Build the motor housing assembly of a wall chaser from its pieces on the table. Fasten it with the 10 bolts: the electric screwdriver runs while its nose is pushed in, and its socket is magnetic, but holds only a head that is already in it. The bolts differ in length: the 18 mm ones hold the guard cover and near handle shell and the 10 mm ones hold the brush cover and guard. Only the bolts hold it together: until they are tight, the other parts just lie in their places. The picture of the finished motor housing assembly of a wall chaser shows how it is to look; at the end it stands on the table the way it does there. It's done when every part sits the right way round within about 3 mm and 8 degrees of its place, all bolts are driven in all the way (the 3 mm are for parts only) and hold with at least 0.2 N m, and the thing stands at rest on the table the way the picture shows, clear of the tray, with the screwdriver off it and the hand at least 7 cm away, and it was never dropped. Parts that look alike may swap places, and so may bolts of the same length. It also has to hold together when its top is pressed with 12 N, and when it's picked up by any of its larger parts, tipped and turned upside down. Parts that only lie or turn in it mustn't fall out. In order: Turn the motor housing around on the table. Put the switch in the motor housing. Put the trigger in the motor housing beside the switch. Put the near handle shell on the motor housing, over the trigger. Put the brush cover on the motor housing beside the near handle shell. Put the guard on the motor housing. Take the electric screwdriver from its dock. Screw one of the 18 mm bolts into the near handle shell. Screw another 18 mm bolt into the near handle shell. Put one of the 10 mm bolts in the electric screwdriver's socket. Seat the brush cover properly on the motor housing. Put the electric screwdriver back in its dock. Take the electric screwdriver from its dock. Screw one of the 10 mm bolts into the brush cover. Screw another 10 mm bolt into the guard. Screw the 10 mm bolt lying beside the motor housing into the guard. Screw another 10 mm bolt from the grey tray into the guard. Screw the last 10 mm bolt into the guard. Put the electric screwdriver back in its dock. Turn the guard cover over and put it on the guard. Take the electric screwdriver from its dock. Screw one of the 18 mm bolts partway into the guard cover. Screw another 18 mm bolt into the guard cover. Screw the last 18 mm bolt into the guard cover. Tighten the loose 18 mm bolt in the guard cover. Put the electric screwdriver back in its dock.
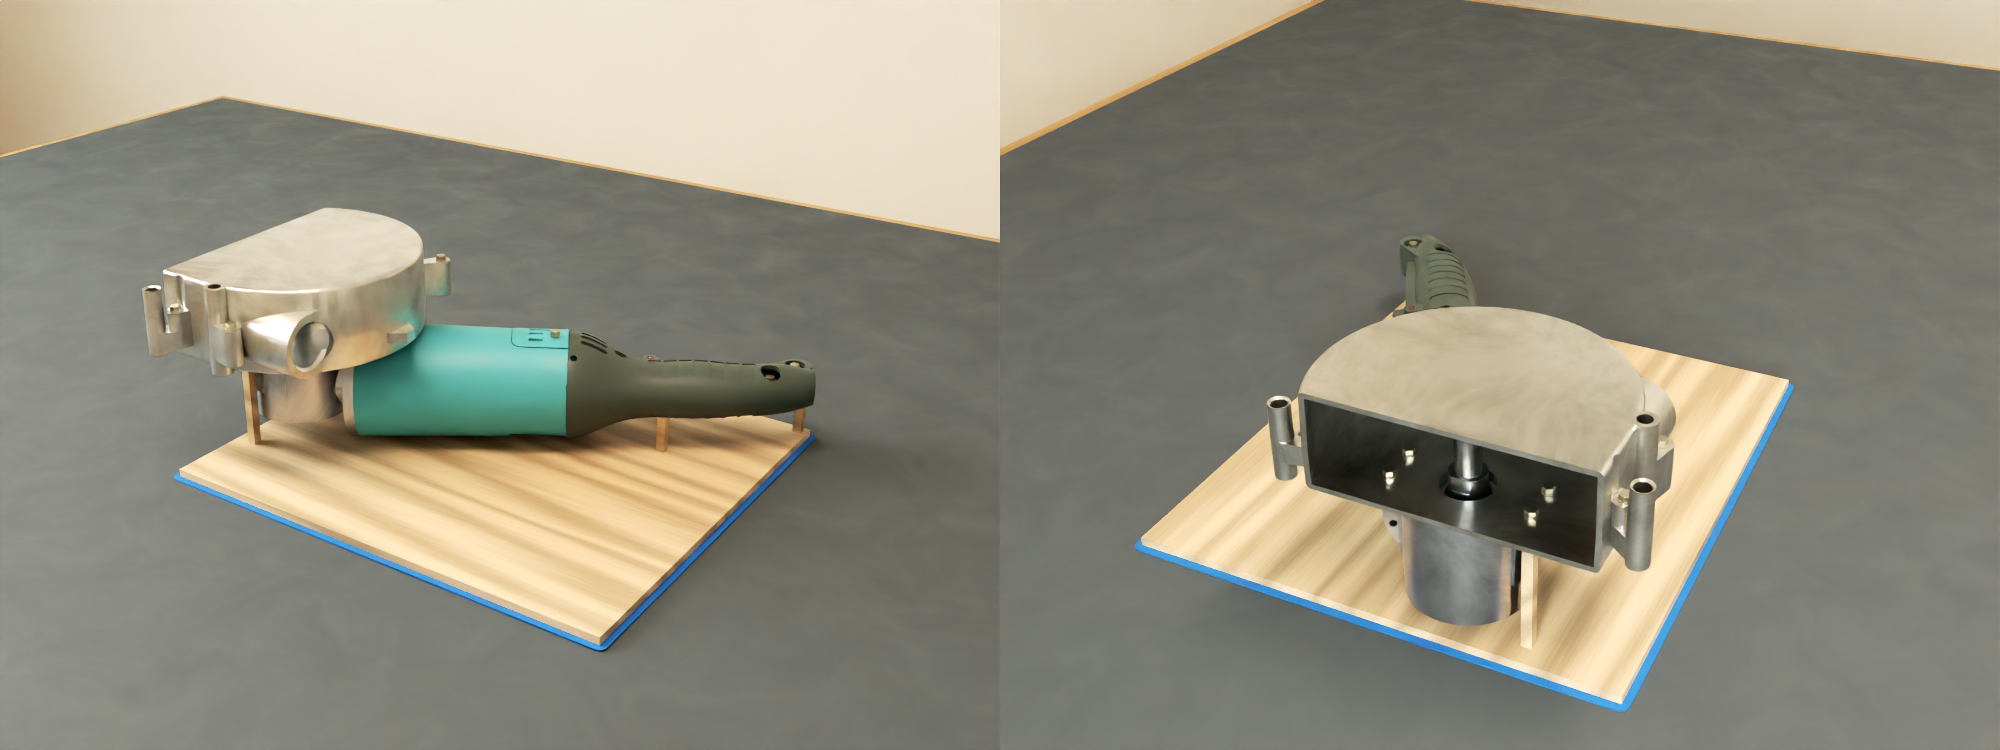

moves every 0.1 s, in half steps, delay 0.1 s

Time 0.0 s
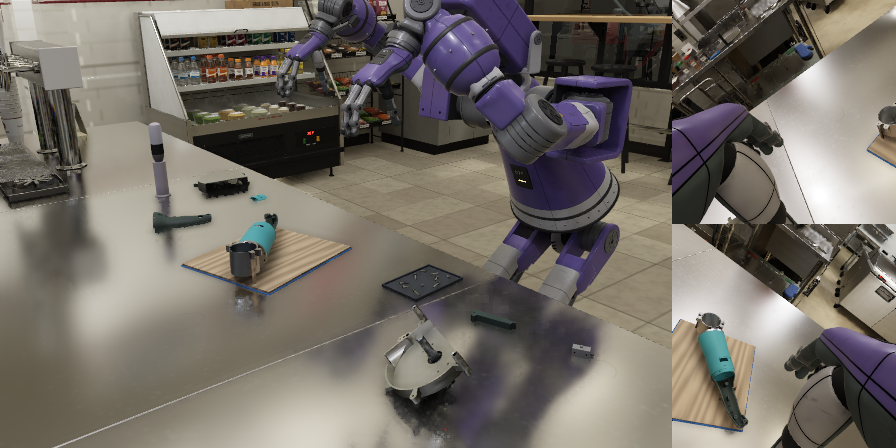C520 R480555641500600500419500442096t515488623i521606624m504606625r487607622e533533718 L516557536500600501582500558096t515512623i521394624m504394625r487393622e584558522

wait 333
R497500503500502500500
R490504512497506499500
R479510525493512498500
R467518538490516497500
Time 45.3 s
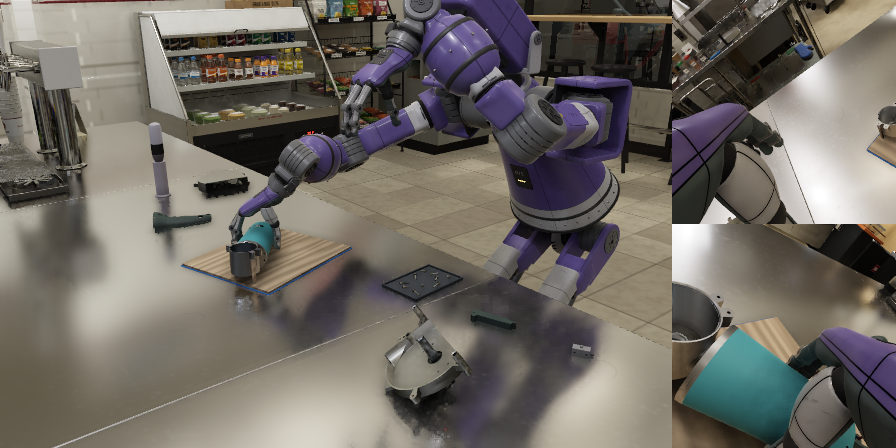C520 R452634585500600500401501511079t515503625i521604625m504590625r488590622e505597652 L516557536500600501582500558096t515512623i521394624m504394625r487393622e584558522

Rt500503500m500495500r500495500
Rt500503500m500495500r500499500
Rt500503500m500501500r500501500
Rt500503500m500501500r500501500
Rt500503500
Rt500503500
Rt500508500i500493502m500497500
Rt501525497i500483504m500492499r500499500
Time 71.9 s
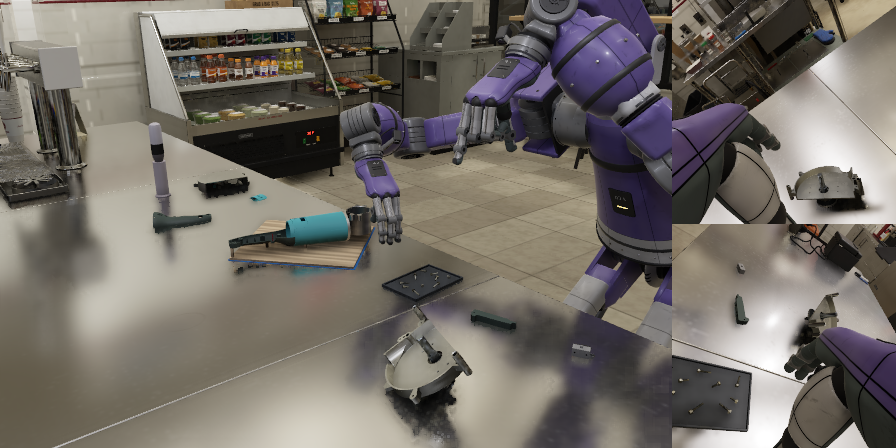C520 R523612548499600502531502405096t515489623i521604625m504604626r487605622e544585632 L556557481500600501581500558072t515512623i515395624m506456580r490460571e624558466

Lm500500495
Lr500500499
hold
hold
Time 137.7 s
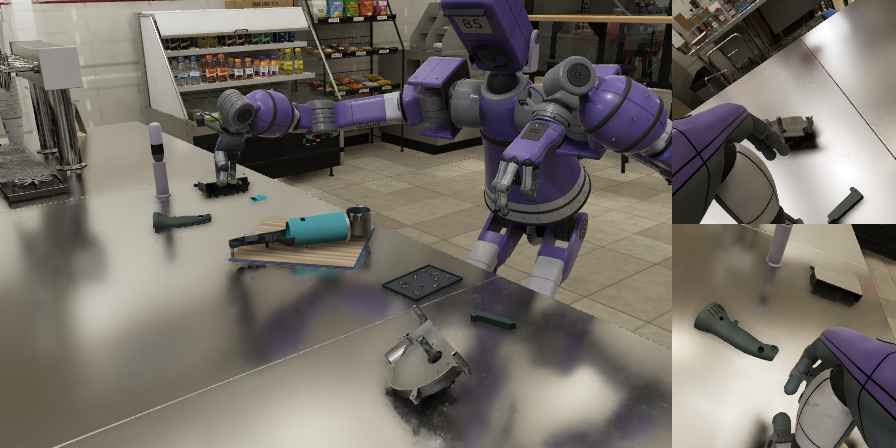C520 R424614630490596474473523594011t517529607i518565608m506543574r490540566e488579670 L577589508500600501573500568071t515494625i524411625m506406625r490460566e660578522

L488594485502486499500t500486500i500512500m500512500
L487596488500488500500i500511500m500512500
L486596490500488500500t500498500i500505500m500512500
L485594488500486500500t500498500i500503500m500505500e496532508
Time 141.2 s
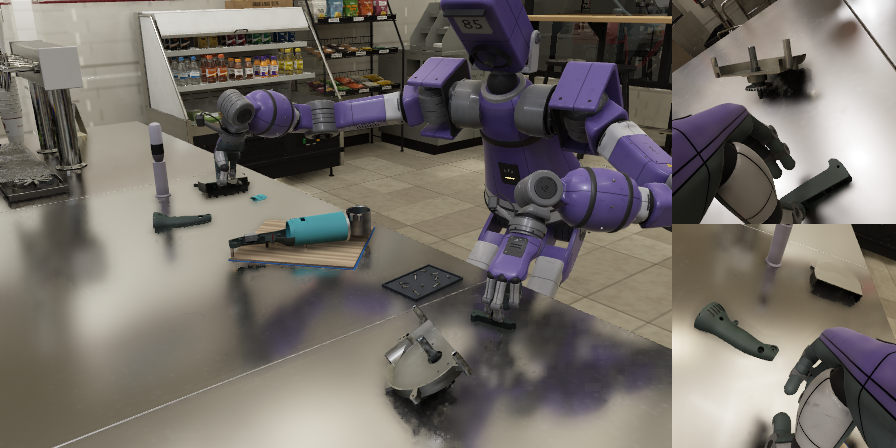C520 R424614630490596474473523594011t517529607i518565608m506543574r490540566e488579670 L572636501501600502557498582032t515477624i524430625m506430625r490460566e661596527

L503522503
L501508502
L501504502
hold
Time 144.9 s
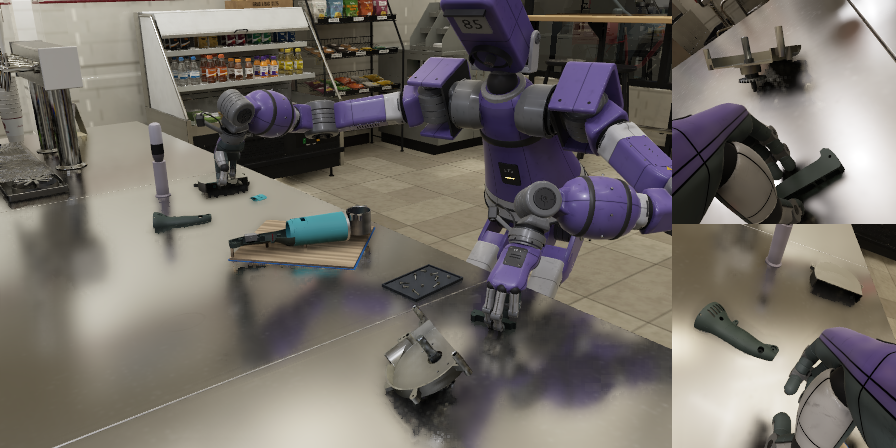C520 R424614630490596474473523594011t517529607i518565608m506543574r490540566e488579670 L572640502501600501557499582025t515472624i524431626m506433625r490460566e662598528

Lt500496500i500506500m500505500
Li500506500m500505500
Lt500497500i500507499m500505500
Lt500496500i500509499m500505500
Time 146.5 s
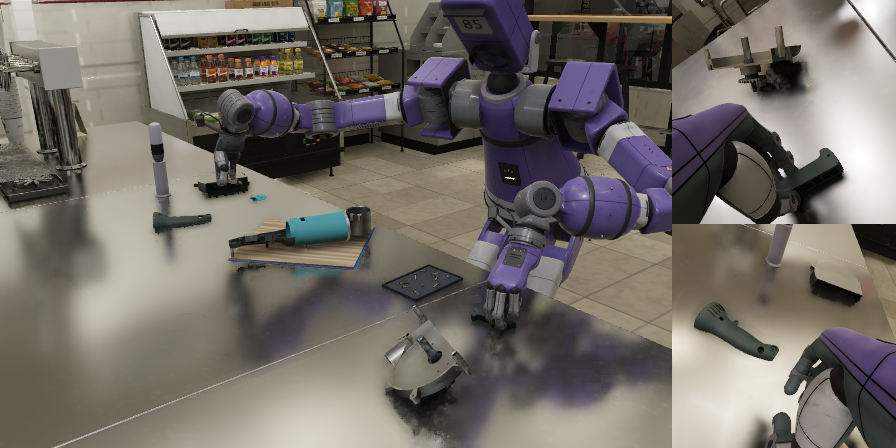C520 R424614630490596474473523594011t517529607i518565608m506543574r490540566e488579670 L572640502501600501557499582009t515465624i525442626m506441625r490459561e661598528

hold
Lr500499497
hold
hold
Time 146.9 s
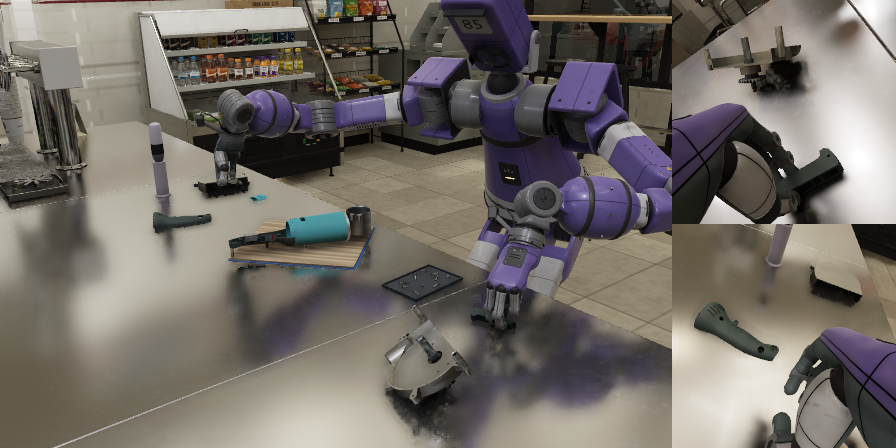C520 R424614630490596474473523594011t517529607i518565608m506543574r490540566e488579670 L572640502501600501557499582009t515465623i525442626m506441625r490459557e661598528

Lr500499499
hold
Lr500499499
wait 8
Rt500500501i499501502
Rt501493509i498509511
Rt501480517i497524517
Rt500470515i498532512
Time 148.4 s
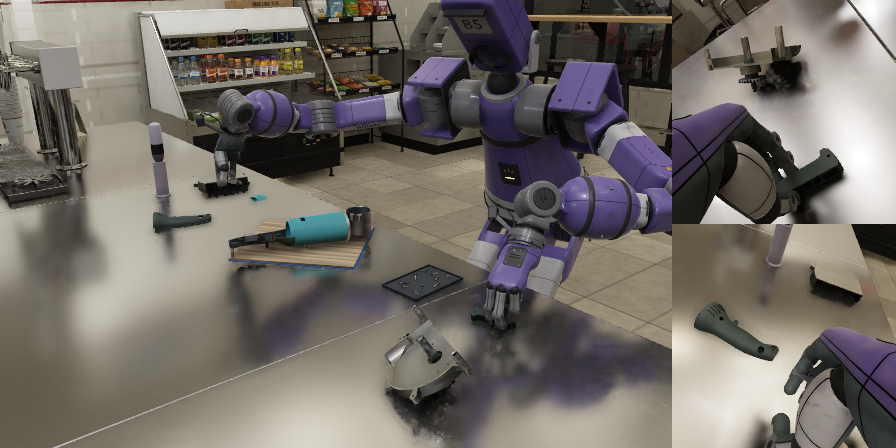C520 R424614630490596474473523594014t518527610i517569613m506543574r490540566e488579670 L572640502501600501557499582009t515465623i525442626m506441625r490457555e661598528

Rt498469507i500525504
Ri501515498 Lm500510496
Rt498490498
hold
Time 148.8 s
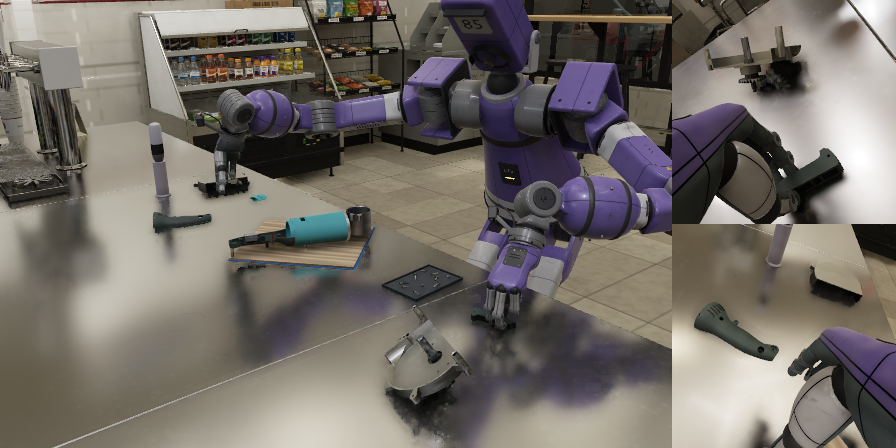C520 R424614630490596474473523594068t516490624i515603625m506543574r490540566e488579670 L572640502501600501557499582009t515465623i525442626m506441625r490457555e661598528

Lt503481493m499510495
hold
hold
hold
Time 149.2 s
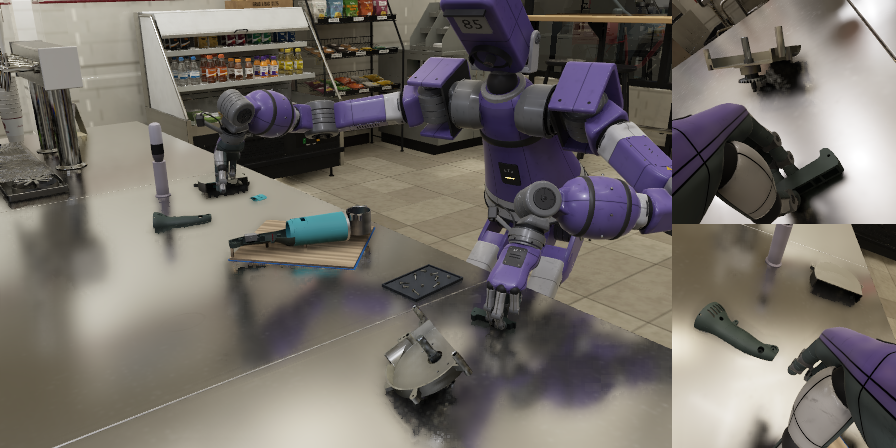C520 R424614630490596474473523594071t515488623i515604624m506543574r490540566e488579670 L572640502501600501557499582009t515465624i525442626m506441625r490457555e661598528

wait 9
R500492500t500509501i500496501 L501498502
R501476497t500515501i500490501 L501488502
R507464485491494499500t500515501i500488500 L500468500
R517468460475480494500t500513500 L498440501
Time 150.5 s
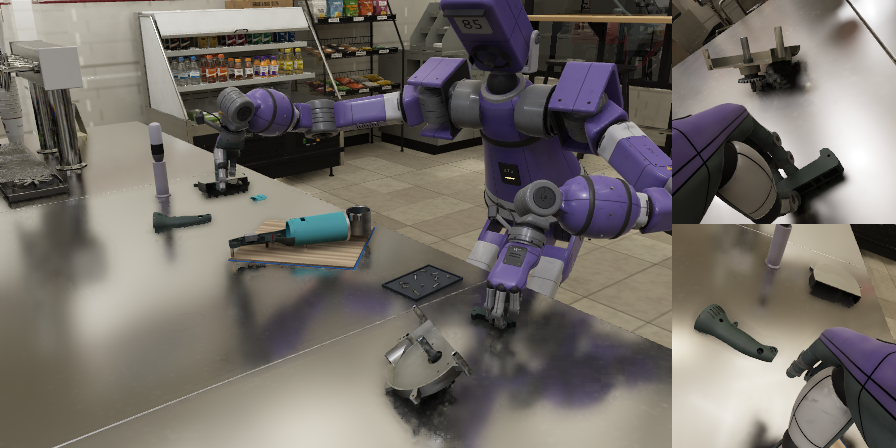C520 R424611629490596474473523594059t515497624i515598626m506543574r490540566e487579669 L572639502501600502557498582009t515465624i525442626m506441625r490457555e661598528

R529478438461470493500t500514500i500492499 L481430507506496504500e480478486
R536488425454466491500t500514500i500488500 L448444521516488513500
R541496421452464490500t500512500i500487500 L423462533525482521500
R541500419452462490500t500499500i500495500 L411472537530480525500
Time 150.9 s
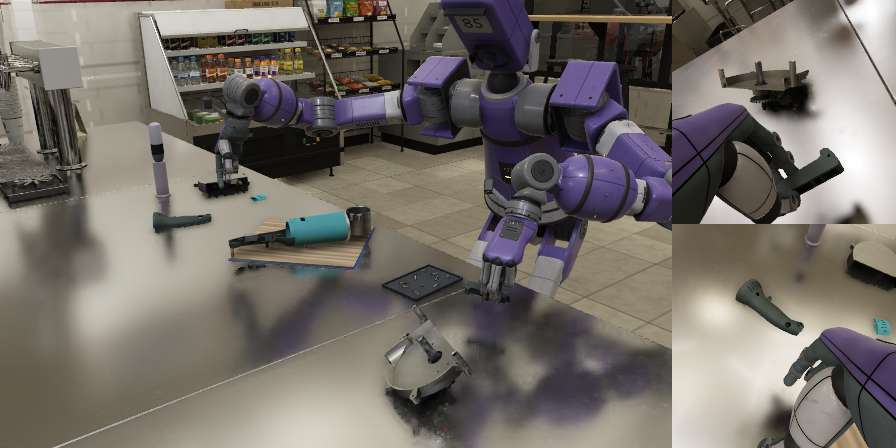C520 R431606616502586450458546578035t515514624i515584625m506543574r490540566e488579673 L567627505496600507554496584009t515465624i525442626m506441625r490457555e656595526

R540498417449460489500t500503500i500496500 L410472539531478527500
R537498420449462489500t500509499i500491499m500500497r500500497 L418476543530476525500e437518502
R539498420450464491500t501515497i501487498e505524502 L418476545531476527500
R542494417450462491500t501514497i501487498m500500497r500500497 L415476548531478527500
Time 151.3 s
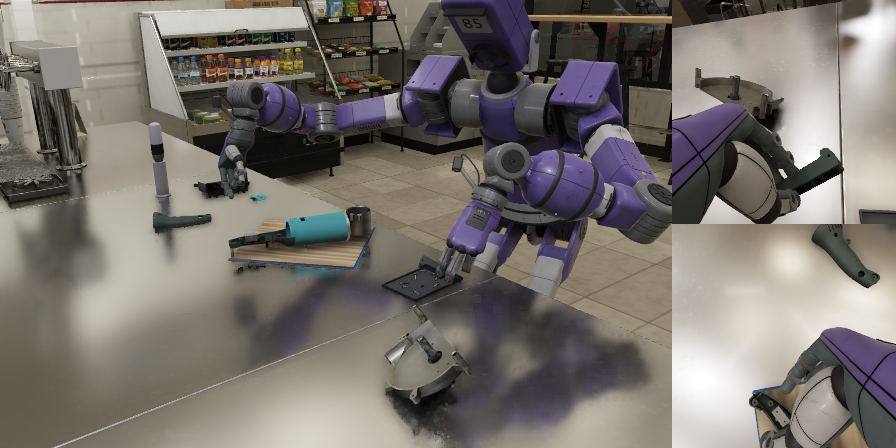C520 R440604598526562426445572542023t515521624i515574625m506543573r490540565e489583675 L547621514475593527541485590009t515465624i525442625m506441625r490457555e641599525

R540492417450462491500t499495501i499503501m500500503r500500502 L415476548531478527500
R535496417449464489500m500500502r500500503 L418474545529478526500
R537498414449462489500t499491502m500500502r500500503 L418474543529478526500
R540498413450464491500m500500501 L417474545531478527500
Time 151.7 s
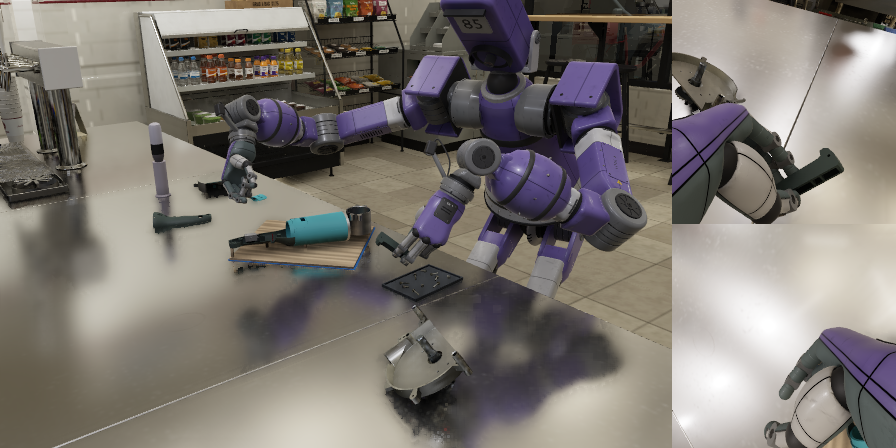C520 R450602579552530420446584496017t515525624i515570625m506543573r490540565e490591669 L528614525451577541530471591009t515465624i525442625m506441625r490457555e626604529

R542498410450464491500 L415474548531476527500e437518532
R544498409450462491500 L410472546531476527500
R542496417457468492500 L407474543531478527500
R545494432473480495500 L407476543531478527500e440504533
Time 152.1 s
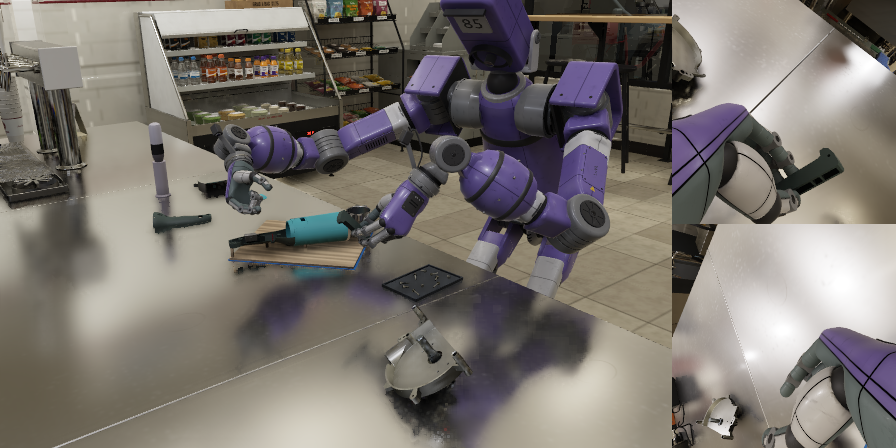C520 R461599559576493436462575447021t515521624i515572625m506543574r490540566e494599646 L505607536428552547521453585009t515465624i525442625m506441625r490457555e608609538

R541492455486490497500 L419480540526478525500i497511496e452496526
R533492473 L440484533520482520500
R520496484 L459490521516488513500
R508500493 L480496509
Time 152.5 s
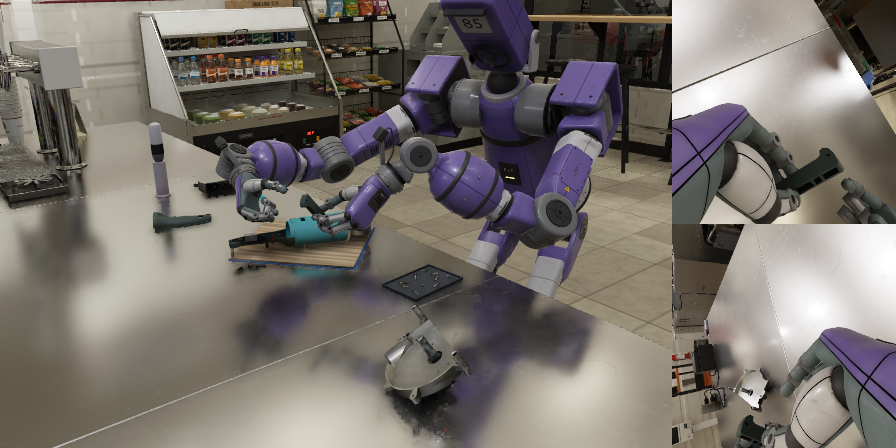C520 R469598550580486442467571437021t515521624i515572625m506543574r490540566e495601642 L490602543416532544519441579009t515465624i524442626m506442624r490457555e601609543

Lt502481493
hold
hold
hold
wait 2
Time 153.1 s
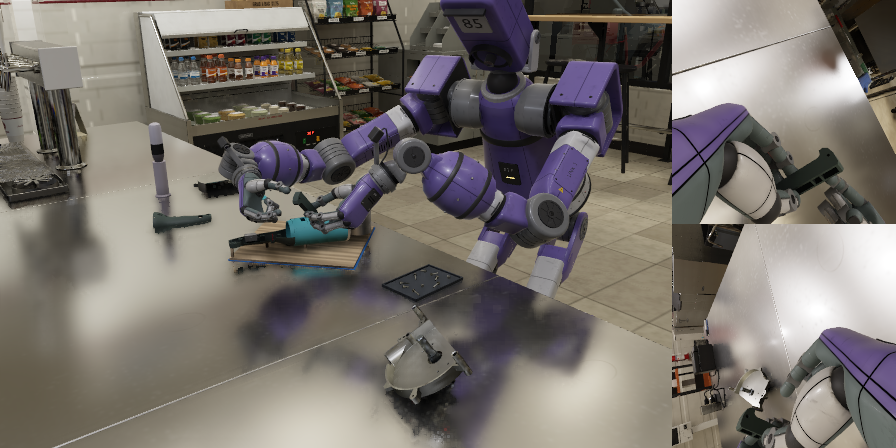C520 R470598549580486442467571437021t515521624i515572625m506543574r490540566e496601642 L487601544414529543518439577009t515465624i524442626m506442624r490457555e599610545

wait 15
Lm499510495
hold
Lm500510495
hold
hold
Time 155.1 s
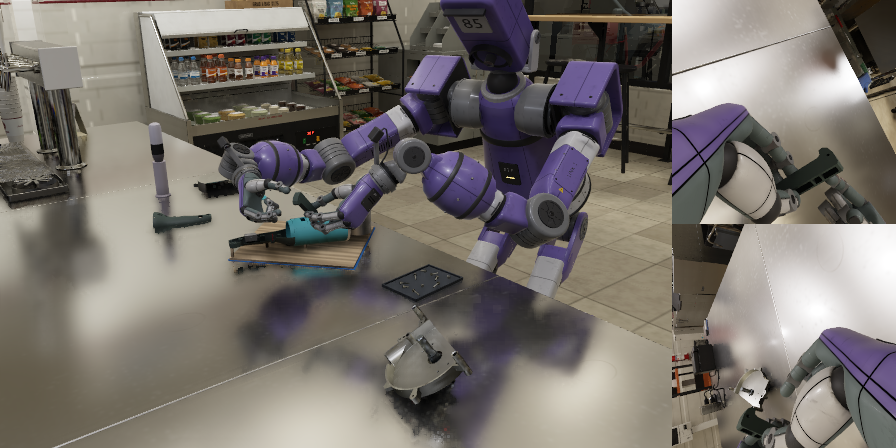C520 R470598549580486442467571437021t515521624i515572625m506543574r490540566e496601642 L487601544414529543518439577009t515465624i524442626m506442624r490457555e599610545

hold
hold
R506496493
R518492485501498497500
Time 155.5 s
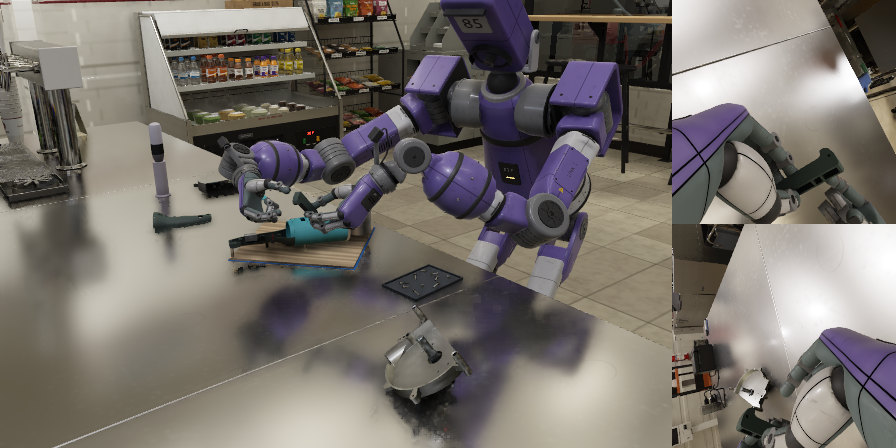C520 R470597549580486442467571437021t515521624i515572625m506543574r490540566e496601642 L487601544414529543518439577009t515465624i524442626m507442624r490457555e599610545

R528490477502498495500 Li498511496
R535488472502498495500
R532490476
R522494485
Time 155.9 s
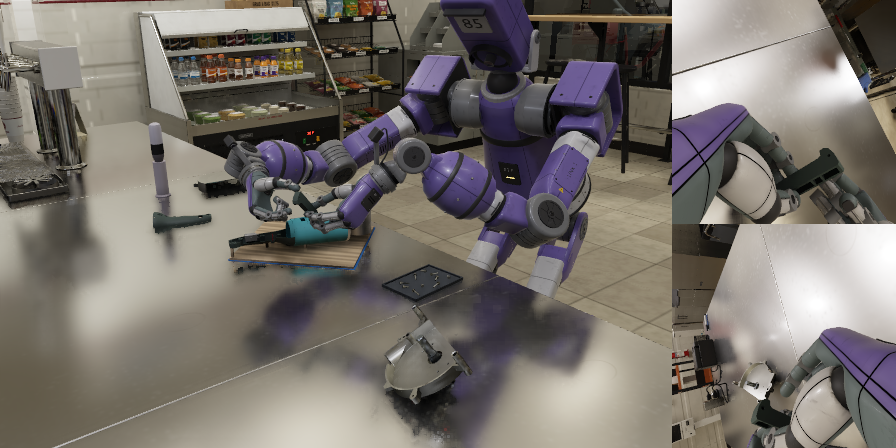C520 R477595544581484443470573438021t515521624i515572625m506543574r490540566e497603640 L487601544414529543518439577009t515465624i524442626m507442624r490457555e599610545

R512498491
R504500494
R503500497
R503500497 Li498510497
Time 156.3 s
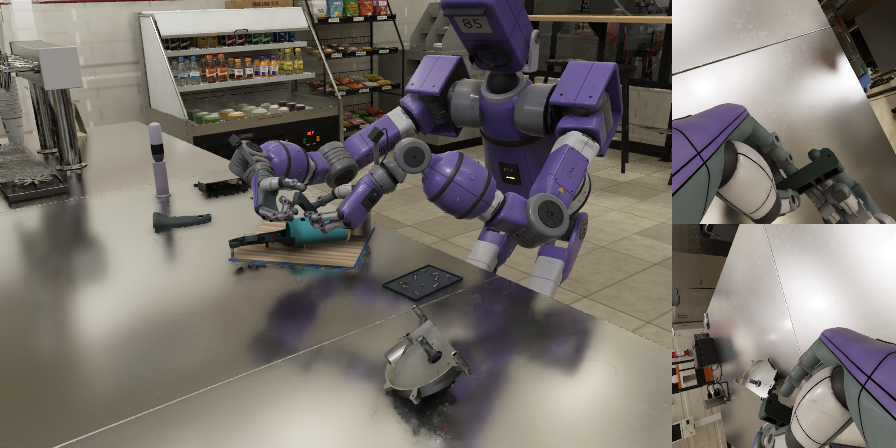C520 R479595542581484443470573438021t515521624i515572625m506543574r490540566e497603639 L487601544414529543518439577009t515465624i524442626m507442624r490457555e599610545

hold
hold
Li498511496
hold
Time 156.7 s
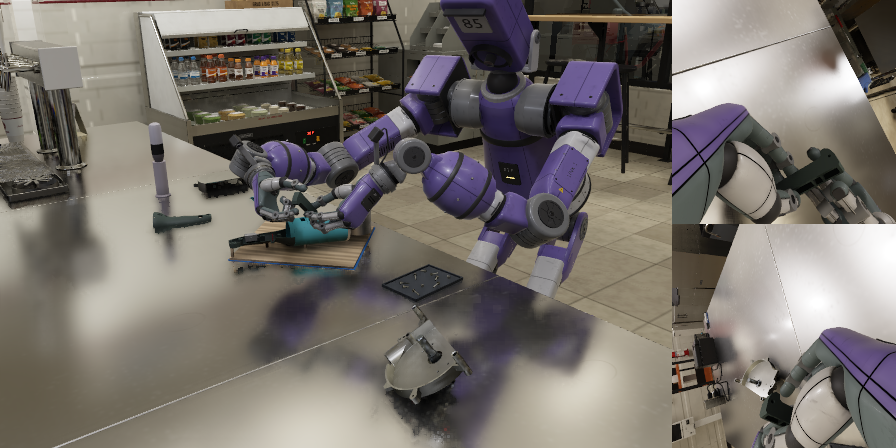C520 R479595542581484443470573438021t515521624i515572625m506543574r490540566e497603639 L487601544414529543518439577009t515465624i524442626m507442624r490457555e599610545

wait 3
Lt502480493
hold
hold
Li498510496
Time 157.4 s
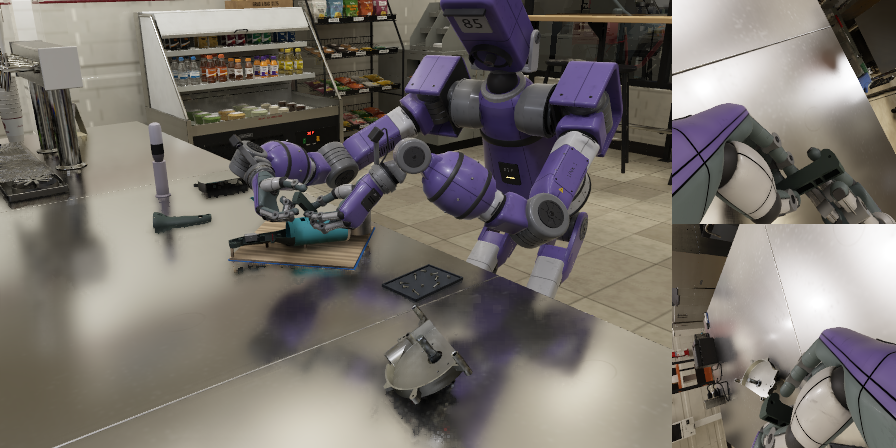C520 R479595542581484443470573438021t515521624i515572625m506543574r490540566e497603639 L487601544414529543518439577009t515466624i524442626m507442624r490457555e599610545

hold
hold
hold
Rt500505500i500496500
Rt500506500
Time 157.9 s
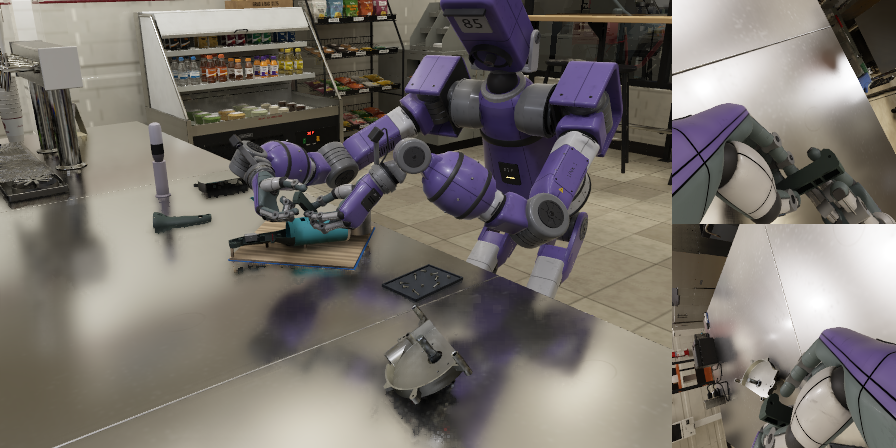C520 R479595542581484443470573438021t515521624i515572625m506543574r490540566e497603639 L487601544414529543518439577009t515466624i525442626m507442624r490457555e599610545

Rt500506500i500495500
Rt500505500i500495500
Rt500504500i500495500
Rt500504500i500495500
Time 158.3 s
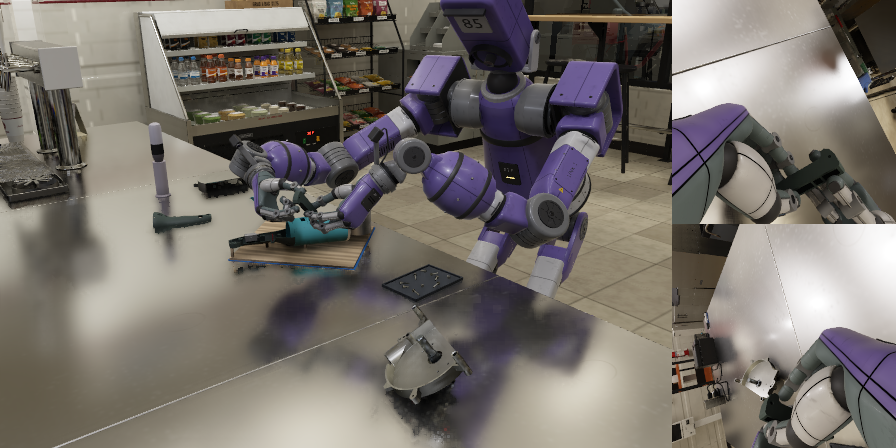C520 R479595542581484443470573438010t515529624i515565625m506543574r490540566e497603639 L487601544414529543518439577009t515466624i525442626m507442624r490457555e599610545

Rt500504500i500495500
Rt500505500i501495500
Rt500499500i501494500
Rt501505498i501495498
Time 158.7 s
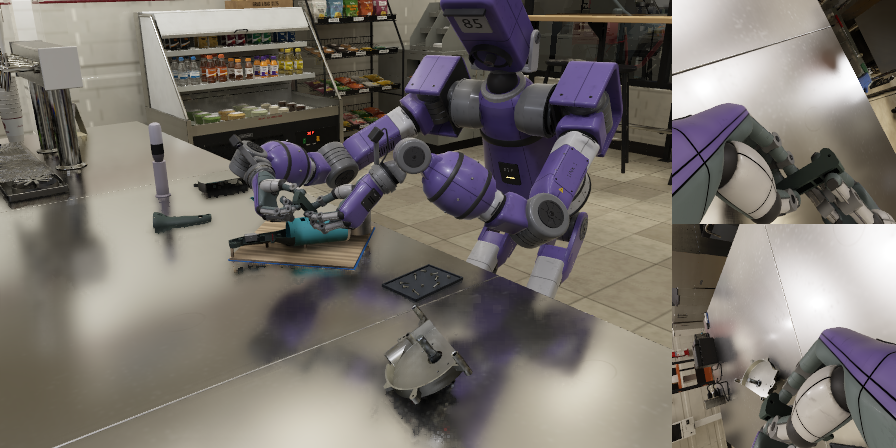C520 R479595542581484443470573438006t515531625i516561626m506543574r490540566e497603639 L487601544414529543518439577009t515465624i525442626m507442624r490457555e599610545

Rt501512496i501490496m500500498r500500498
Rt502520494i502485494m500500497r500500497
Rm500500497r500500497
Rm500500497r500500497
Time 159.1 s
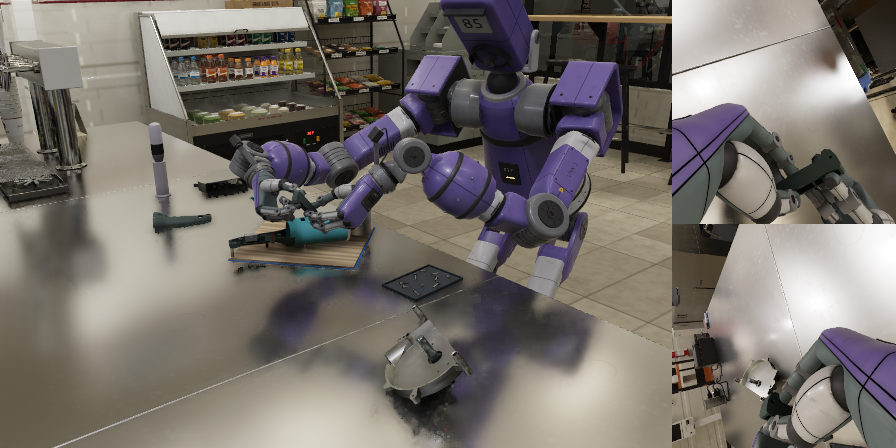C520 R479595542581484443470573438003t515533624i516560625m506543572r490540564e497603639 L487601544414529543518439577009t515466624i525442626m507442624r490457555e599610545

Rt502516494i503485494m500500497r500500497
Rm500500497r500500497
Rm500500497r500501497
Ri502485495m500500497r500501497
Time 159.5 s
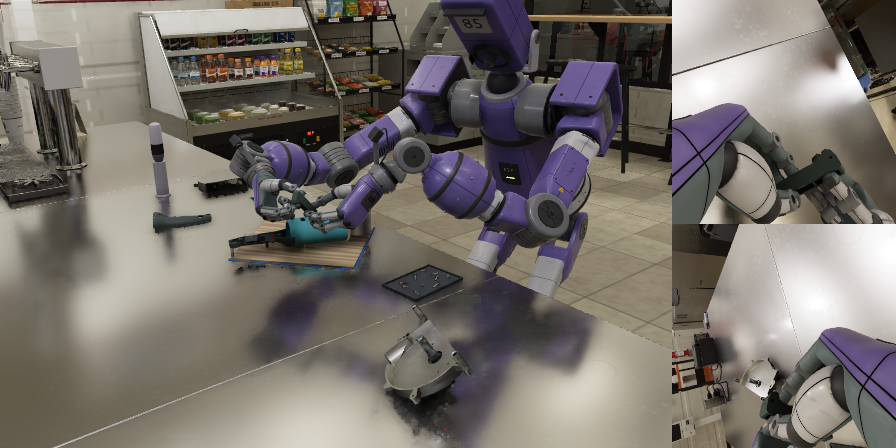C520 R479595542581484443470573438003t515533624i516559625m506544568r490541560e497603639 L487601544414529543518439578009t515466624i525442626m507442624r490457555e599610545

Rm500500497r500501497
Rt502516495m500500497r500501498 Lt503479492
hold
Rm500501498r500501499 Lt502481493i498508497m499508496
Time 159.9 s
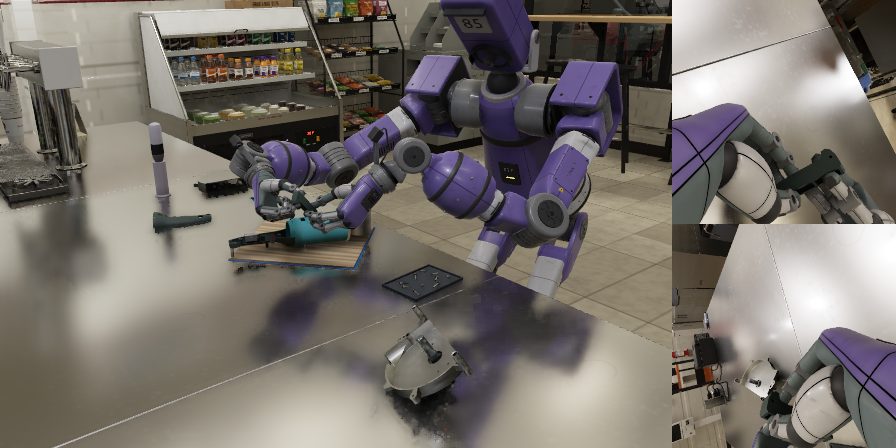C520 R479595542581484443470573438003t515534624i516560625m507544564r490542556e497603639 L487601544414529543518439578009t515466624i525442626m507442624r490457555e599610545

Lt501491498i499504499m499504499
Lt500501500i500499500m500499500
Lt500501500
Lt500501500i500498500m500498500
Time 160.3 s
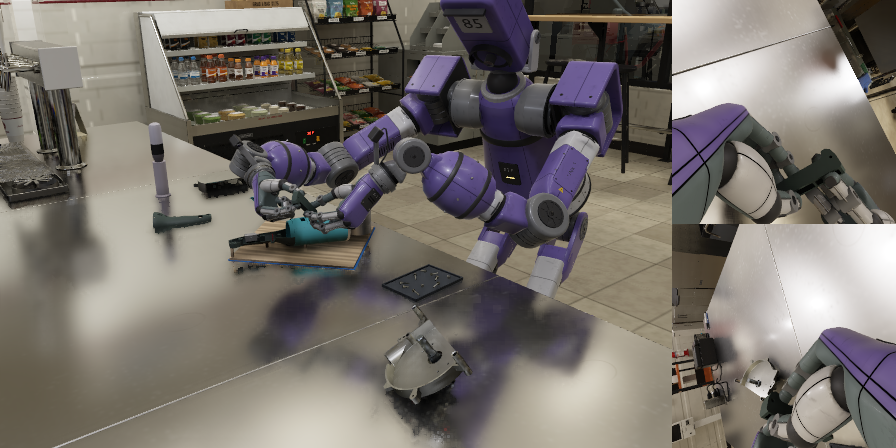C520 R479595542581484443470573438003t515534624i516560625m507545563r490543556e497603639 L487601544414529543518439578012t515468624i525441626m507441624r490457555e599610545

Ri503484494 Lt500501500i500498500m500498500
Lt500503500i500496500m500496500
Lt500509500i500490500m500491501r500502505
Lt500507500i499491500r500503506
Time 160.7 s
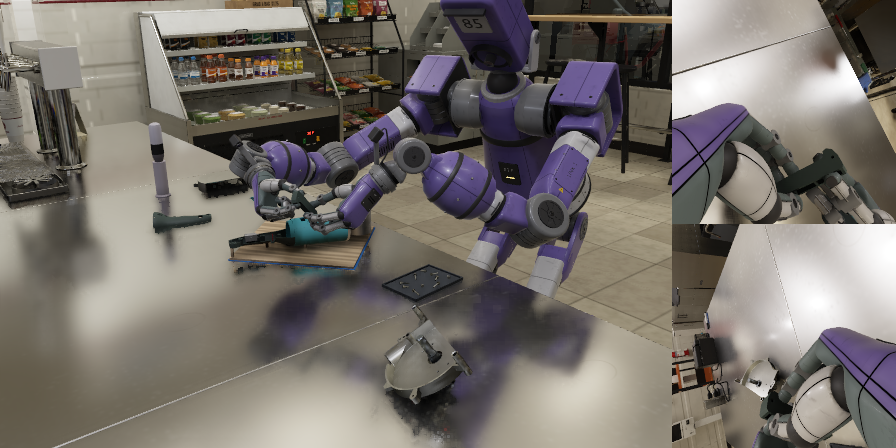C520 R479595542581484443470573438003t515534624i516560625m507545563r490543556e497603639 L487602544414529543518439577018t515470624i525437626m507437624r490457556e599610545

Lr500502506
Lr500500506
Lm500499500
Lr500500503
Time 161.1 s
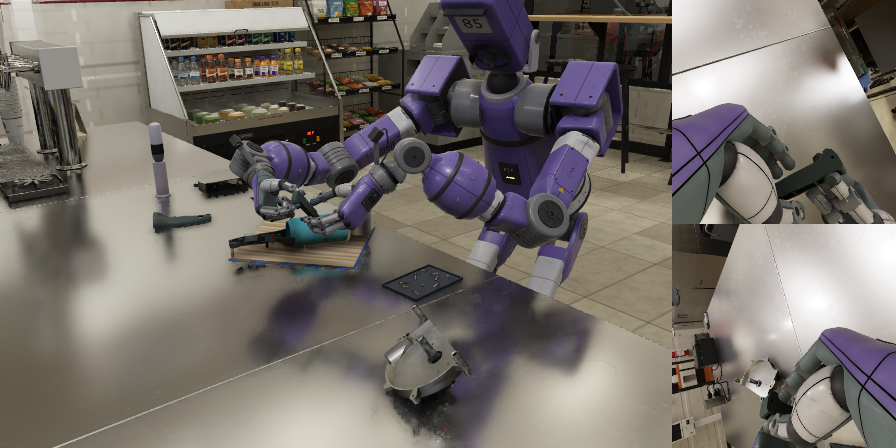C520 R479595542581484443470573438003t515534624i516560625m507545563r490543556e497603639 L487601544414529543518439577031t515476624i524430626m507430625r490460564e599610545

hold
Rt503515495
hold
hold
hold
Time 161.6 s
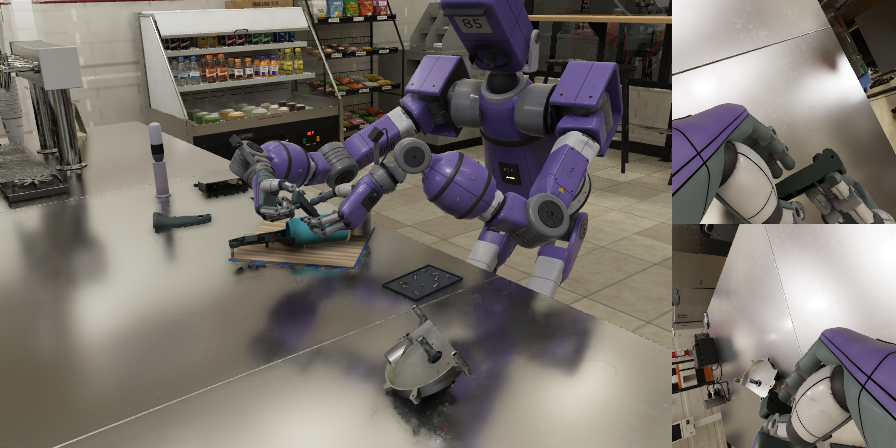C520 R479595542581484443470573438003t516534624i516560625m507545563r490543556e497603639 L487601544414529543518439577032t515477624i524430626m507430625r490460566e599610545

hold
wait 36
R495500504 L509498497
R485502512 L524494489e521498482
R478506521498494511500 L539488479e539488462
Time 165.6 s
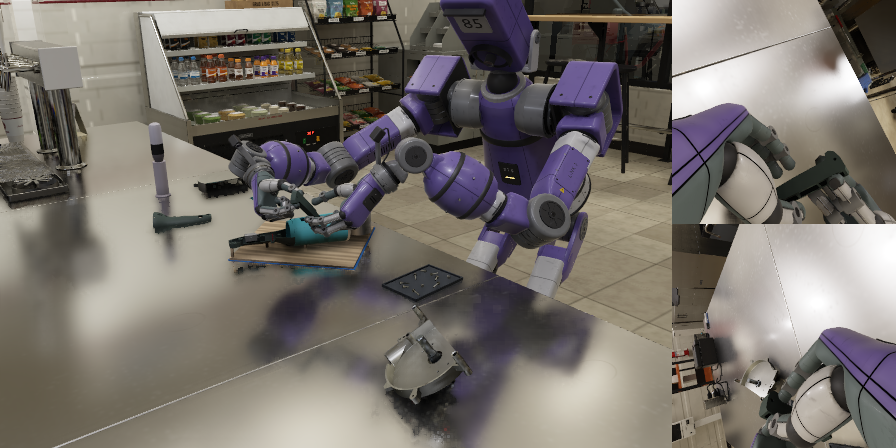C520 R478595543581484443470573438003t516534624i516560625m507545563r490543556e497603639 L489601544414529543518439577032t515477624i524430626m507430625r490460566e599610544

R477510530494486530500 L557482470497502499500
R477514536491478544500 L569478466489508493500e556480456
R478516540491474550500 L570478466481516488500
R478516544488472555500 L574476464475524484500
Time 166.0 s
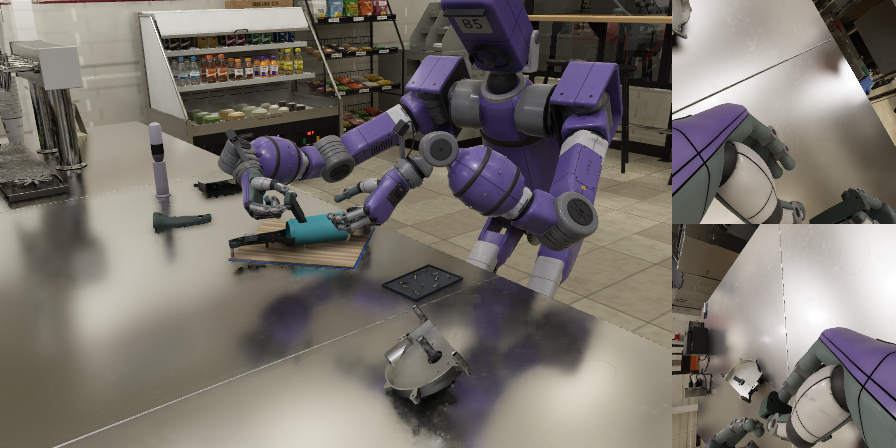C520 R473598550589502454462561430003t516534624i516560625m507545563r490543556e495599639 L501597537417534544519443580032t515477624i524430626m507430625r490460566e609607536

R482514543489472557500 L576478468470526481500
R484514544489472557500 L577476472467528480500
R483514547489472557500 L577478472468528478500
R482514545489472557500 L574480471469526479500
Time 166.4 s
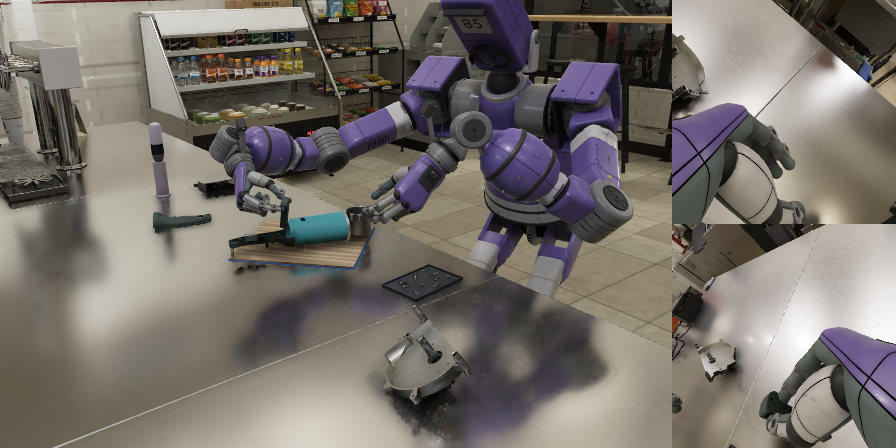C520 R469603562587542472457533416003t516534624i516560625m507545563r490543556e492593642 L521593530435558548530461587032t515477624i524430626m507430625r490460566e623597526

R484516542489472557500 L573480473469526479500e550454473
R485516542488472555500 L573478473469526479500
R486514543488472555500e494500547 L573476471469528479500
R487514545488472555500 L571476474469528479500
